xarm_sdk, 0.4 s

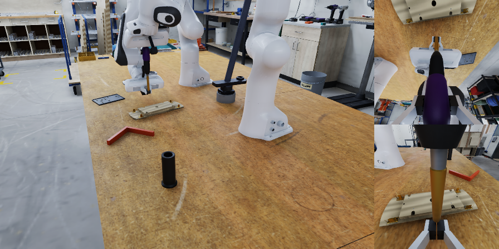R 398 -88 75, -3 96 -28, 100 4 2, 2. L 398 -78 275, 4 -42 -91, 100 9 0, 34. Camera 692 1173 509, -33 -84 -44, -93 37 0
right.set_servo_cartesian([398.4, -88.4, 74.7, 176.9, -73.5, 95.1])
right.set_gripper_position(19)
left.set_servo_cartesian([398.0, -77.5, 275.1, 179.9, 25.2, 94.9])
left.set_gripper_position(361)

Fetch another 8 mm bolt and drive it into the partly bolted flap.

right.set_servo_cartesian([398.2, -88.0, 76.3, 176.7, -73.6, 95.4])
right.set_gripper_position(0)
left.set_servo_cartesian([396.8, -76.6, 278.5, 179.7, 25.5, 94.7])
left.set_gripper_position(1)
